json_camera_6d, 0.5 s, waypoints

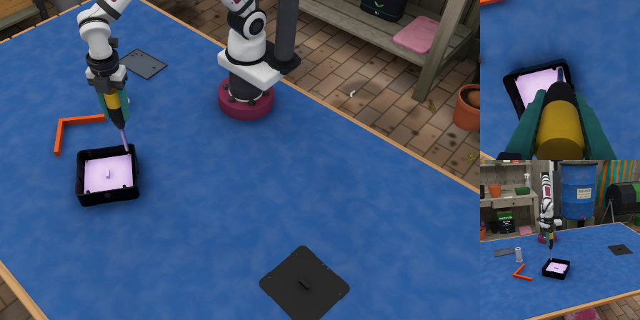R -302 -113 1116, -1 67 74, 99 11 -9, 36. Camera 961, 0 -64 -77
{"arm": {"position": [-0.302, -0.113, 1.116], "rotation": [0.138, -0.734, 0.665, 0.990, 0.106, -0.089], "gripper": 0.036}}

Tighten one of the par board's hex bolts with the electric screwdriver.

{"arm": {"position": [-0.302, -0.109, 1.122], "rotation": [0.147, -0.732, 0.666, 0.989, 0.113, -0.095], "gripper": 0.026}}
